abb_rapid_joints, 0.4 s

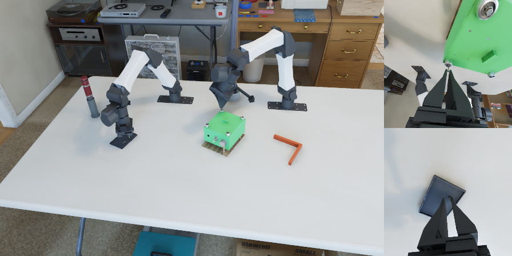R joints -21 32 85 63 90 -39, 396 -458 28, 0 0 -100, -32 95 0, 14. L joints 50 14 86 62 68 -52, 280 -18 135, -11 -46 -88, 96 -27 2, 6. Camera 1448 96 979, -75 -17 -64, -18 98 -5
T_ROB_R: MoveAbsJ [-20.7,31.6,85.3,63.0,90.2,-39.3], vmax, fine, tool0;
T_ROB_R: g_MoveTo 14.5;
T_ROB_L: MoveAbsJ [50.4,14.0,86.3,61.7,67.6,-51.9], vmax, fine, tool0;
T_ROB_L: g_MoveTo 6.1;

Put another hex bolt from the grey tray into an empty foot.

T_ROB_R: MoveAbsJ [-20.7,31.7,85.2,62.8,89.9,-39.3], vmax, fine, tool0;
T_ROB_L: MoveAbsJ [50.5,14.2,86.0,61.9,67.6,-51.7], vmax, fine, tool0;
T_ROB_L: g_MoveTo 3.6;
